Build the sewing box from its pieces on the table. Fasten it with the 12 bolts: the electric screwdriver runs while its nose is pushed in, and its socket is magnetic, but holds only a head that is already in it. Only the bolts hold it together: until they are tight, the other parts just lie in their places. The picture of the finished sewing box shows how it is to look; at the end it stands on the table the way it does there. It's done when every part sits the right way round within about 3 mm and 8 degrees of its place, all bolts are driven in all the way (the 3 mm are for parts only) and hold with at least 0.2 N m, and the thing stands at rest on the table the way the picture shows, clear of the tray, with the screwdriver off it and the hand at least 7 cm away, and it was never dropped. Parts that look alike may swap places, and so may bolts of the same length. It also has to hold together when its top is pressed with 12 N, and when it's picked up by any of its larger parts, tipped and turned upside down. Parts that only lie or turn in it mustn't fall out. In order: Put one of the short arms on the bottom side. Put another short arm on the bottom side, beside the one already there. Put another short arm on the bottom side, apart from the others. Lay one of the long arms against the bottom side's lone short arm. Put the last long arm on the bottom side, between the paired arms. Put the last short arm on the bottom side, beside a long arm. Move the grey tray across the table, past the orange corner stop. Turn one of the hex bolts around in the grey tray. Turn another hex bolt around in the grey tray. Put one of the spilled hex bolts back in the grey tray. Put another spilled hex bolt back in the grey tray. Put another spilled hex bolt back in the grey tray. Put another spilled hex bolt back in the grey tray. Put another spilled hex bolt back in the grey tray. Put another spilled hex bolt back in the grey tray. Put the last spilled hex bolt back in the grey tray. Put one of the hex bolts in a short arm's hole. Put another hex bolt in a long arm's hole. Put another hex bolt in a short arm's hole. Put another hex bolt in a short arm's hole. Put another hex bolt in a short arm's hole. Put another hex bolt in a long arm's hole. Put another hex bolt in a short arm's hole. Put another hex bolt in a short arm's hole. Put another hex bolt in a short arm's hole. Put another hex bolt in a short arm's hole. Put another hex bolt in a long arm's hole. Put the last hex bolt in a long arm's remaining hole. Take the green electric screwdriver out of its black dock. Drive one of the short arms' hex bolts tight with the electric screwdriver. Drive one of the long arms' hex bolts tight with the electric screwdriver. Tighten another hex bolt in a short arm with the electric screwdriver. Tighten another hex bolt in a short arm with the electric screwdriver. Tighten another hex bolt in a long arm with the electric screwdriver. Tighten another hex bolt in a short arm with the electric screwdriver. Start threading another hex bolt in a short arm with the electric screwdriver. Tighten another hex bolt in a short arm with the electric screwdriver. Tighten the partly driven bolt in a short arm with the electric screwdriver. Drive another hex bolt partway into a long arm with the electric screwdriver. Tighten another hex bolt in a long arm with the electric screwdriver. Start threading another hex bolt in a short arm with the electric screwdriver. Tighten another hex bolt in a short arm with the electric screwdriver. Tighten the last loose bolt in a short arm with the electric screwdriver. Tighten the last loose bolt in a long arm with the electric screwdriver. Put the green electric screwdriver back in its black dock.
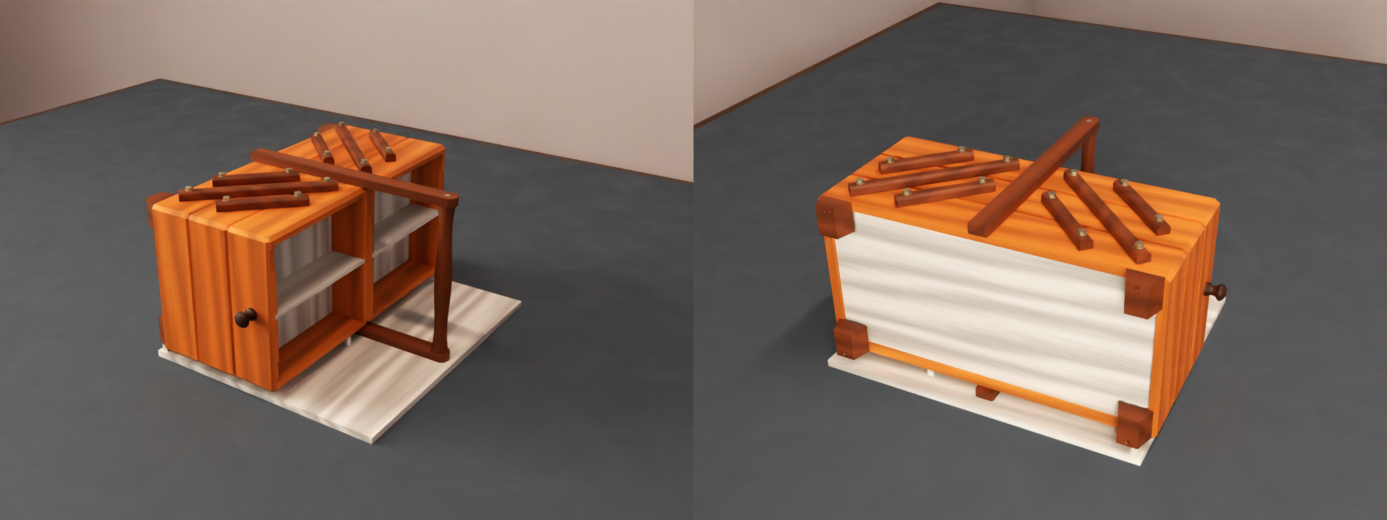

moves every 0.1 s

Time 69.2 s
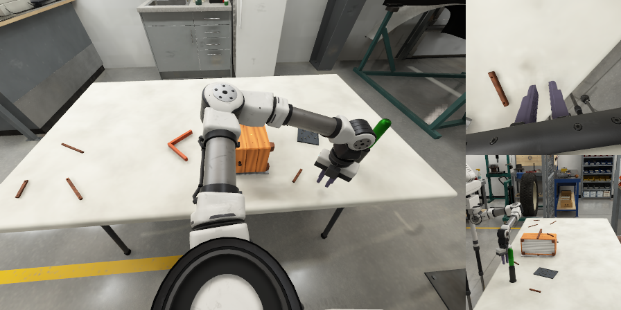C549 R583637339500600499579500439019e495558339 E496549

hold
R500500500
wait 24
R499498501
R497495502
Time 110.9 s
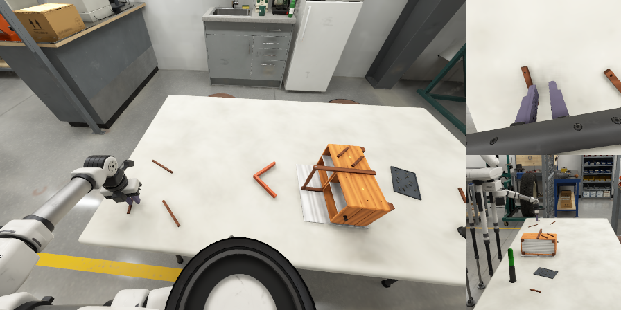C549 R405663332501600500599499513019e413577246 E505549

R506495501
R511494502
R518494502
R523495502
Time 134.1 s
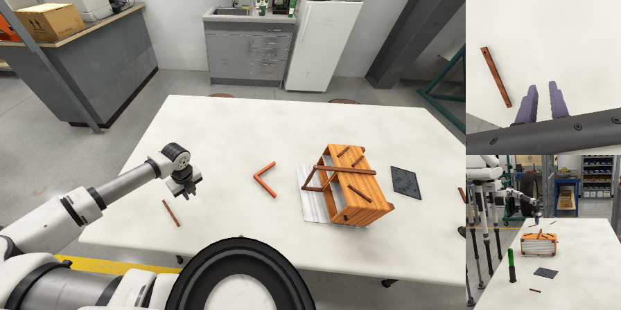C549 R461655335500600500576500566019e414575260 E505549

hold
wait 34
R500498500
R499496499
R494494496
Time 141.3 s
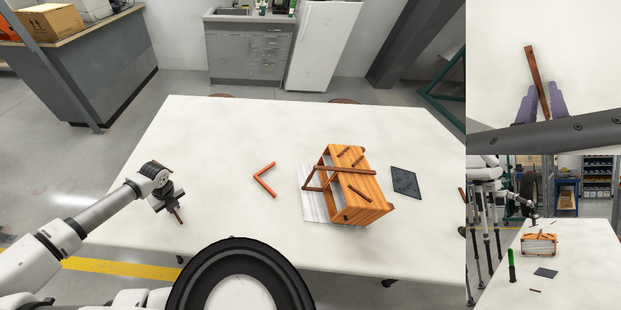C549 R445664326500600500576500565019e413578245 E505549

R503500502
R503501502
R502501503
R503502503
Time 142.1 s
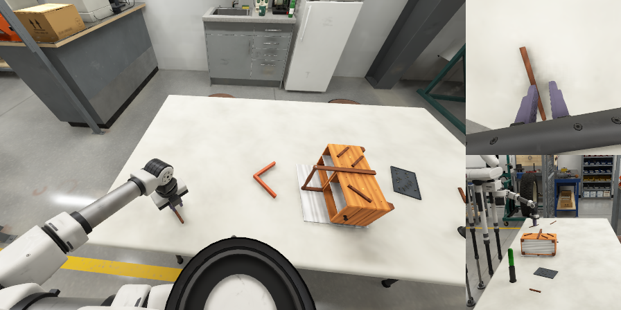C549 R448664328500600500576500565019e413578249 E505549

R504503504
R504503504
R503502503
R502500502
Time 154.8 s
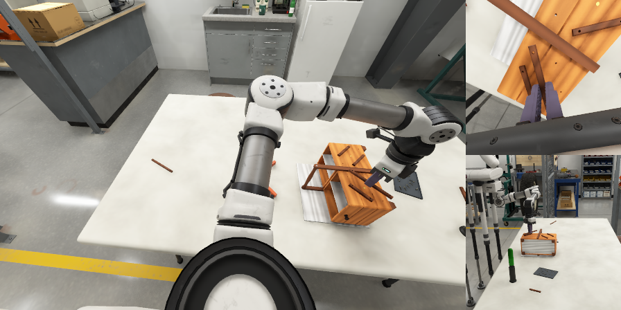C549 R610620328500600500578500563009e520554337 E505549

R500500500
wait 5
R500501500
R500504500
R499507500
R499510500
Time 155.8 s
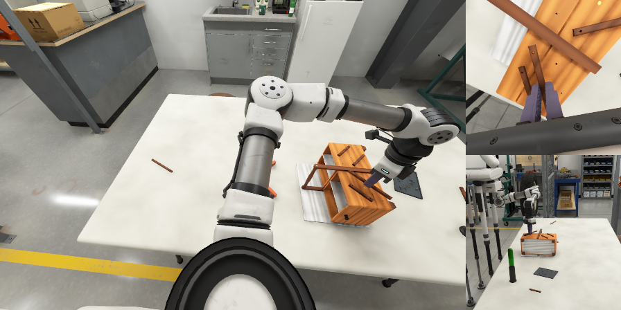C549 R610621328500600500578500563009e520554337 E505549

R499511500
R500510499e500509502
R500509499
R500507499
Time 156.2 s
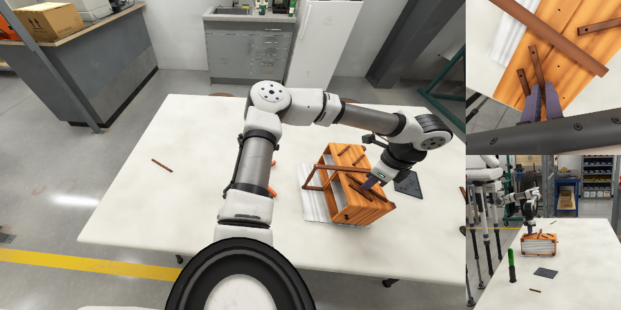C549 R609625328500600500578500563009e520557338 E505549

R500505500500500500510
hold
hold
hold
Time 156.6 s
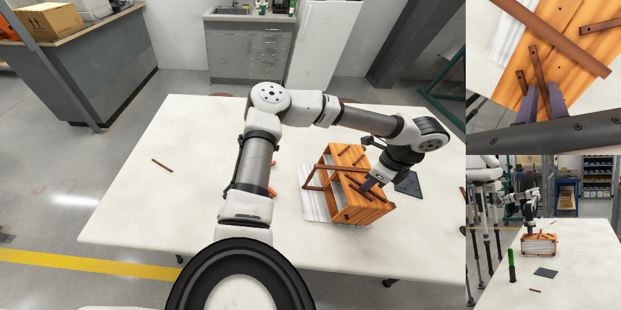C549 R609627328500600500578500563018e520558338 E505549

hold
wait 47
R500499500
R500496500
R499491500
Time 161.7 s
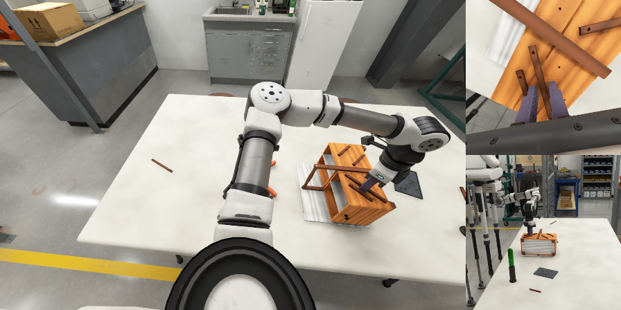C549 R609626328500600500578500563019e520557338 E505549

R499487500
R494486502
R488488505
R478491509
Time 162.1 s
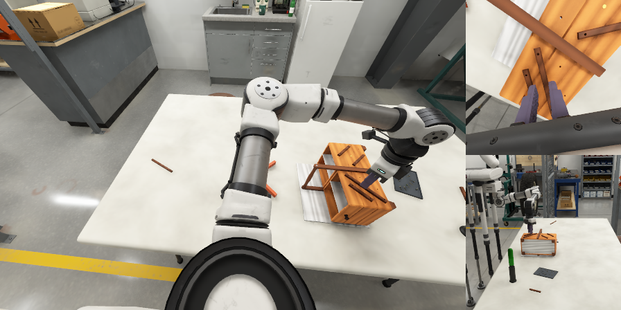C549 R607621329500600500578500563019e517555338 E505549

R470493512
R462493516500499500500
R456493518500498500500
R452495519500497500500
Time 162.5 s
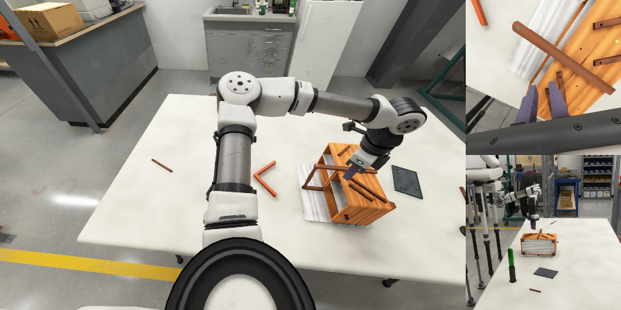C549 R594619334500600500577500564019e502552338 E505549

R450496518500497500500
R450497518500497500500
R450499518500497500500
R450501519499497501500e454504489
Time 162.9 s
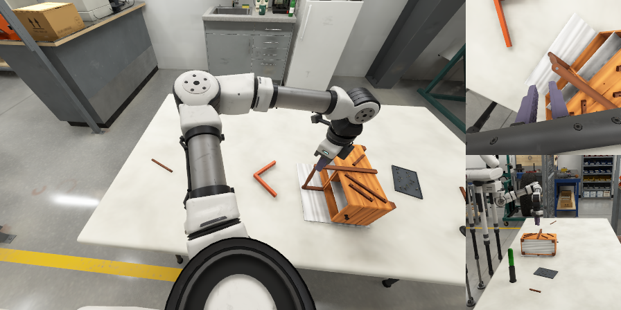C549 R571617342501600501574499567019e481551335 E505549

R450501520499497501500
R450501521500497501500
R449501520500497500500
R449502520500497500500
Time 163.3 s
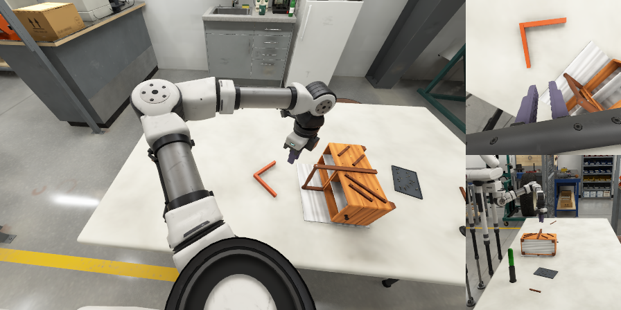C549 R550618350500600500571500570019e463552328 E505549

R450503520500497500500
R450504520500497501500
R450504519500497501500
R450505519500497501500e471508479
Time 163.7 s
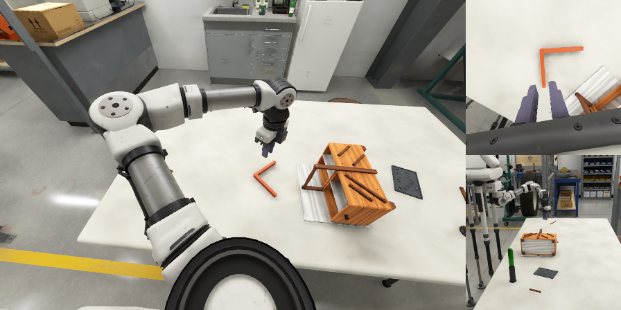C549 R530619358500600500568500573019e449554319 E505549

R450505518500497500500
R450505518500497500500
R449505518500497500500
R448506520500497500500
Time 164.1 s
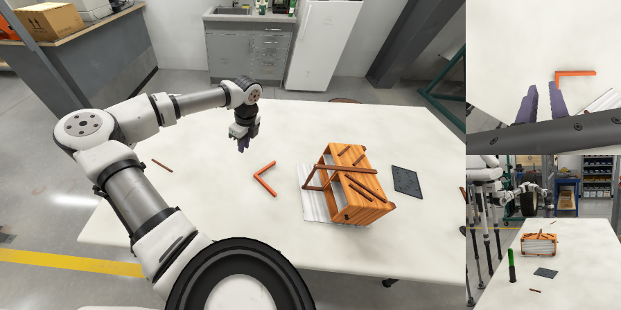C549 R509621366500600500565500576019e438557310 E505549

R448508521500497501500
R449509521500497501500
R450509520501497500500
R451509520501497500500
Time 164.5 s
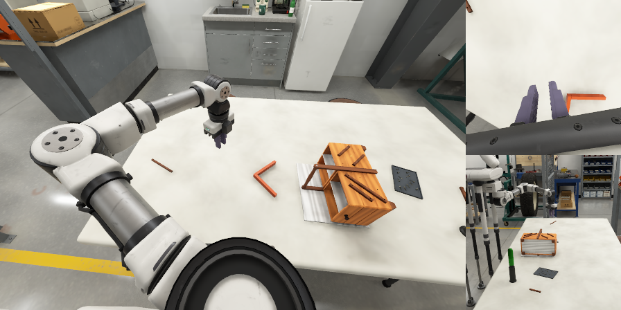C549 R487624374500600500561500579019e432560303 E505549

R451510521500497500500
R452512520500497501500
R451513517500497501500
R451513516501497500500
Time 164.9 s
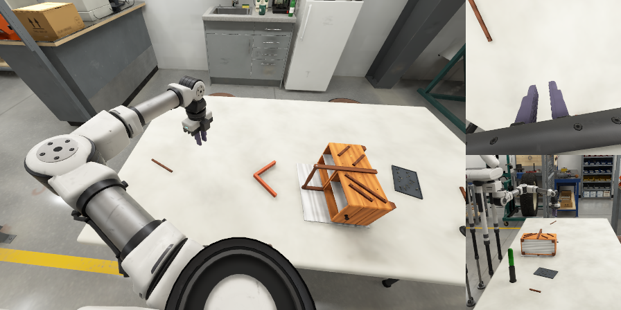C549 R470628381500600500558500581019e429563301 E505549

R452514518501497500500
R454518518500497501500
R456521517500497501500
R460523515
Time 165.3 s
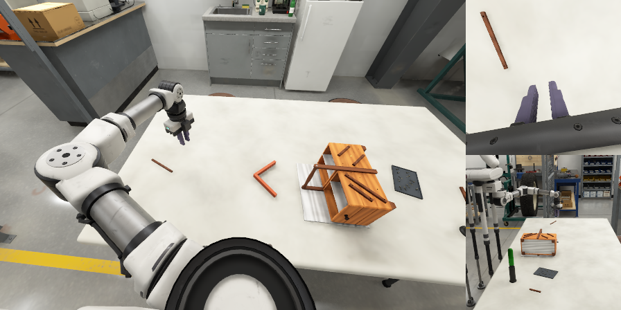C549 R448636389500600500554500584019e429569301 E505549

R463523514501498500500
R470524512
R477524509
R485522505
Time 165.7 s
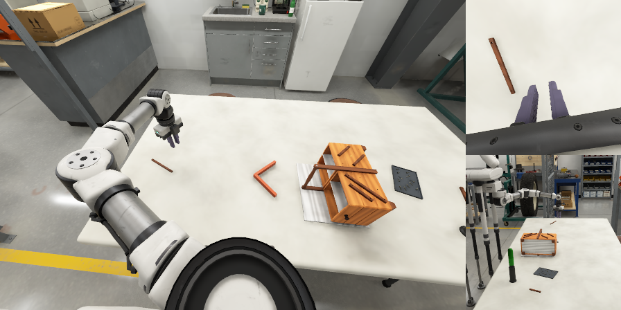C549 R436645394501600500553500585019e431575305 E505549

R490520503500499501500
R495515502
R499510502
R500505501
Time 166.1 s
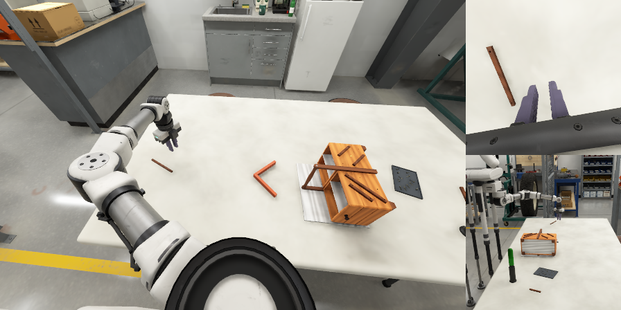C549 R432652395500600500552500585019e432579306 E505549

hold
hold
hold
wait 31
R500498500
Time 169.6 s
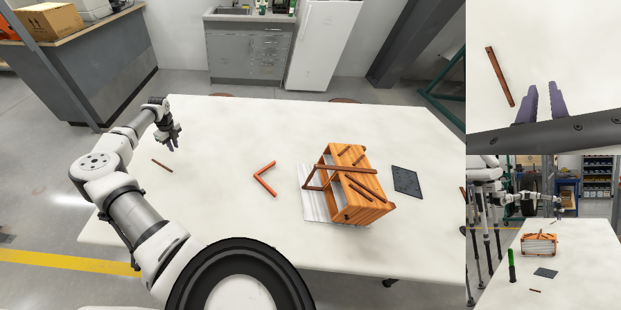C549 R432653395500600500552500585019e432579306 E505549

R498496498
R494494493
R490495488
R486498484
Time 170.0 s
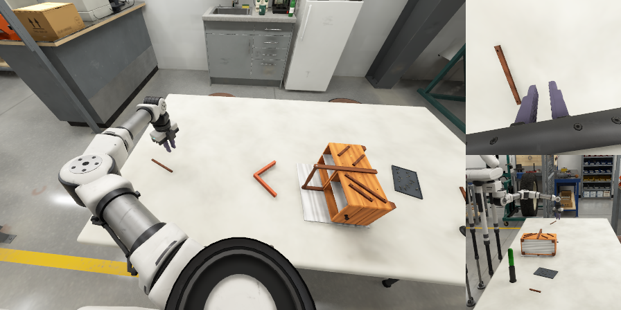C549 R429651392500600500552500585019e430578303 E505549

R482502480500501500500e486503480
R480507477
R480511476
R484514480
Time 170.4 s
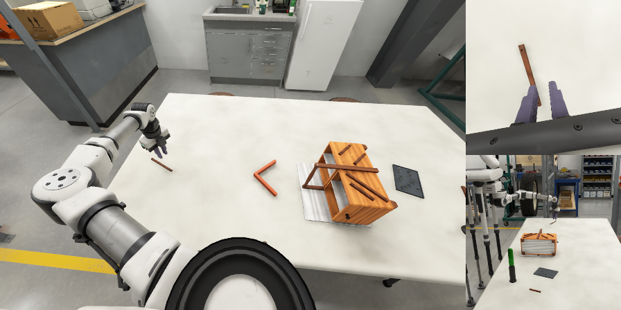C549 R421653383500600500553500585019e424577295 E505549

R488518484
R493519490
R495517495
R498514499
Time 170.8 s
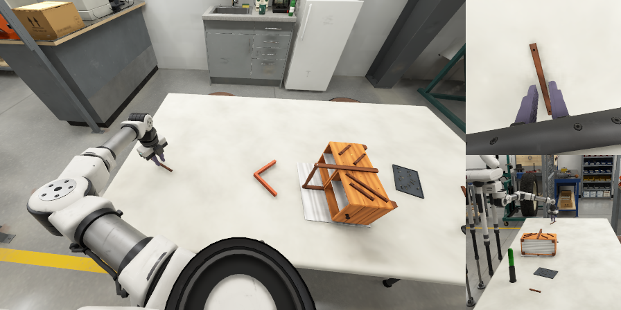C549 R419659379500600500553500585019e422581291 E505549

R500511500
R501509501
R500507501
hold
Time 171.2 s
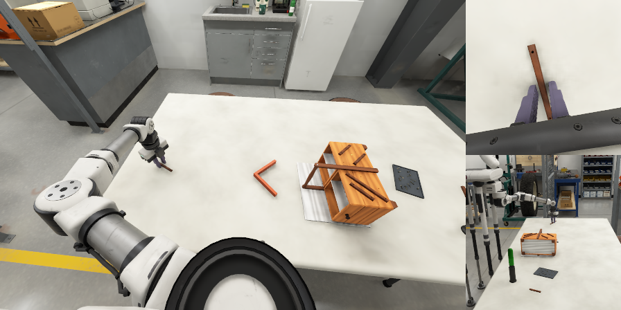C549 R419663379500600500553500585019e423583291 E505549

R499501500
R499500500500500500496
hold
hold
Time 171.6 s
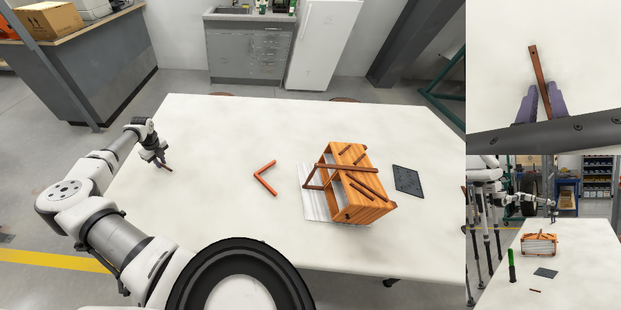C549 R418664379500600500553500585019e423583292 E505549

hold
hold
R500499500500500500496
hold
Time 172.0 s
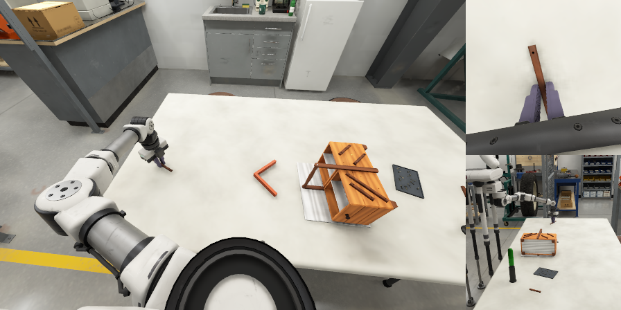C549 R418663379500600500553500585011e423583292 E505549

R500500500500500500497
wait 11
R500500500
R501498500
R501494500
R500488500
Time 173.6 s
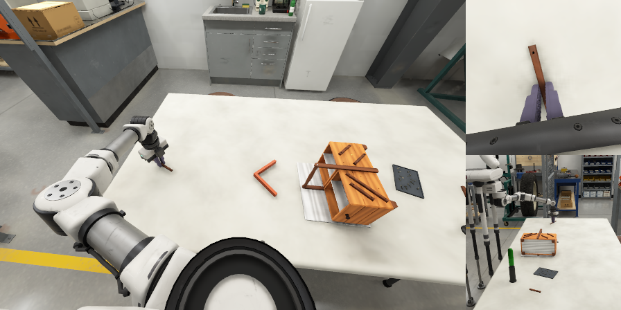C549 R419662379500600500553500585009e423582291 E505549

R501483500
R504479500500501500500
R509475500500502500500
R517470498500504500500
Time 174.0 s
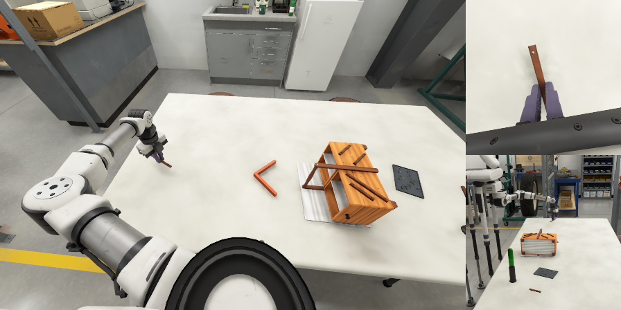C549 R420654379500600500554500584009e422578290 E505549

R526467497500507500500
R534467496500510500500
R539469496500513499500
R543472496499515499500
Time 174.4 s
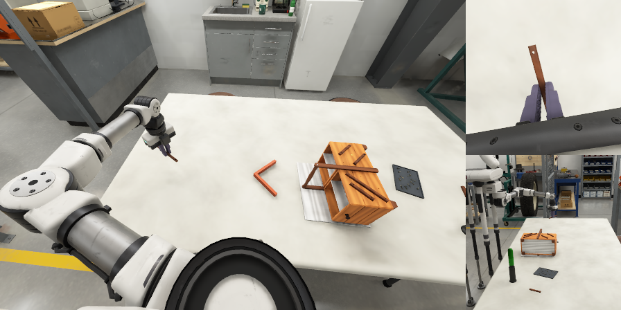C549 R433641378500600501565500576009e422570289 E505549

R546475497499515500500
R550479498500516500500
R551482498500516500500
R551483497500516499500
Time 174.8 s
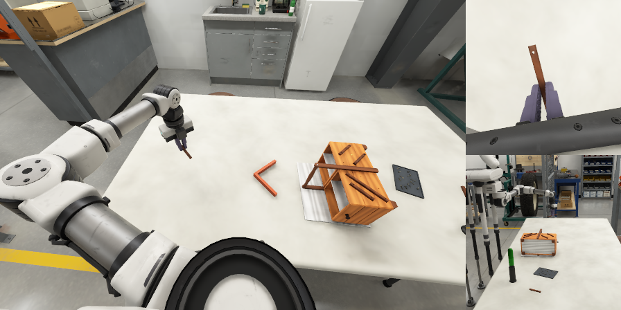C549 R453631377499600501580500559009e424564291 E505549

R551484495499515499500
R550484494499515500500
R551485494500516500500
R552487494500516499500e511496517
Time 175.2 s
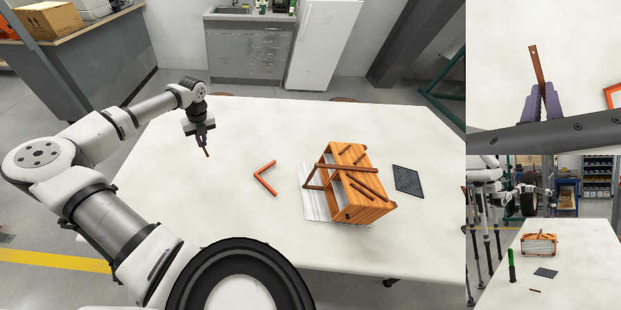C549 R474625374500600500592500540009e428560297 E505549

R552488494500516499500
R551489495500515500500
R551490496500515500500
R552492496500516500500
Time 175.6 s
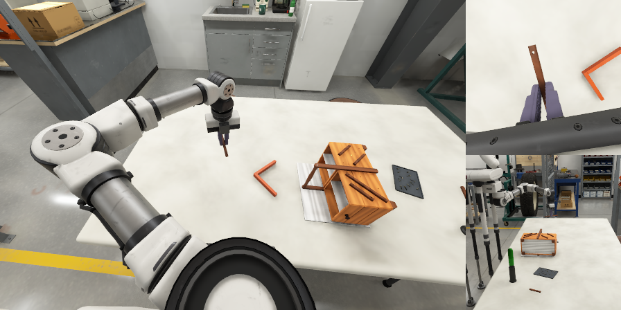C549 R495621372500600500598500519009e434558306 E505549

R553493496500516500500
R554493496500515499500
R553492495500515499500
R552493495500516500500
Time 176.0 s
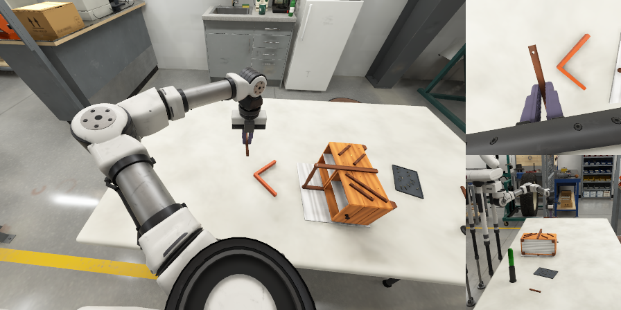C549 R517618371500600500600500497009e445556317 E505549

R553493495500516500500
R554494496500515500500e535502525
R553494497500515500500
R553495496500515500500
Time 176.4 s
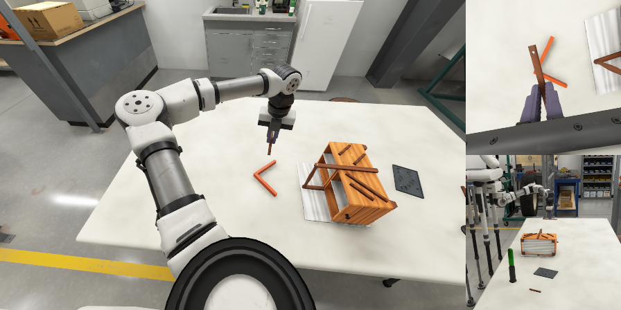C549 R539615369500600500597500474009e459556327 E505549

R553495496500516499500
R553497495500516499500
R552498495500515500500
R552499494500515500500
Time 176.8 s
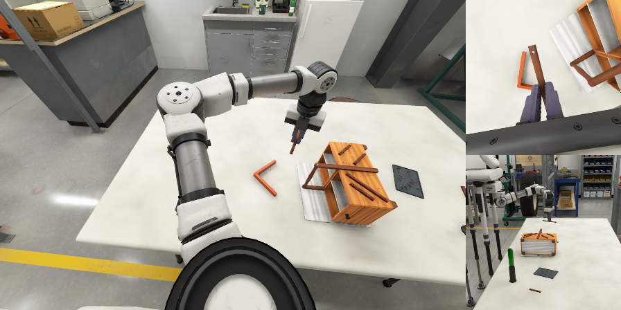C549 R561613367500600500588500453009e477556335 E505549

R553498494500515500500
R552499494500515499500
R551499494500515499500
R550501495500515500500
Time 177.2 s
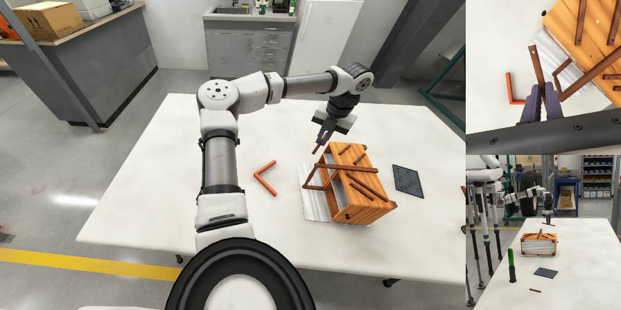C549 R583613365500600499576499435009e496557339 E505549

R549503496501513500500
R546505497501510499500
R542505497500507499500
R536505498500505500500
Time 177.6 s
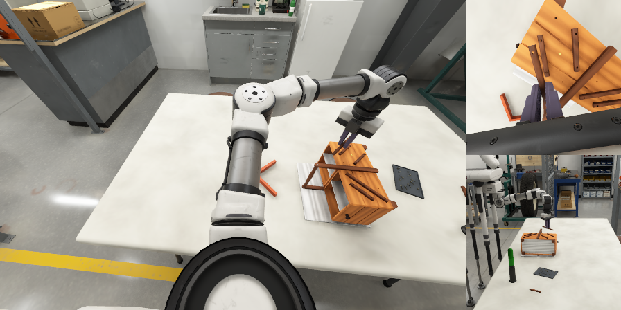C549 R602614363500600499565499424009e515559339 E505549

R530506498501503500500
R522507499501502500500
R516508499
R510507500
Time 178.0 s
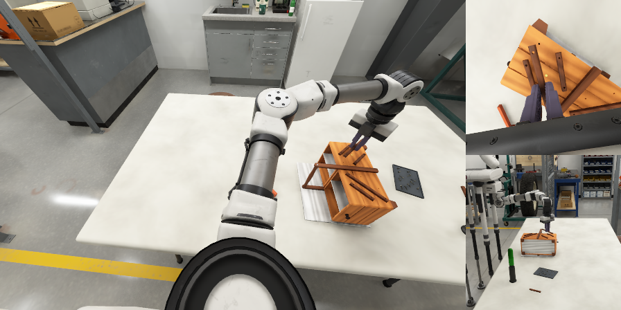C549 R611616363500600500563500422009e526561337 E505549

R505506499500500499500
hold
hold
hold
